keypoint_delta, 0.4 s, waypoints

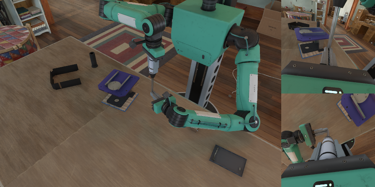R 47 556 729, 1 100 1, -48 0 88, 36. L 52 716 718, -48 17 86, 88 0 48, 2. Base. Camera 883, -1 70 71, 100 2 0

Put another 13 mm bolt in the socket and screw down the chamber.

R500499500495500509505500491 L501500501511501506485500492 B500501500
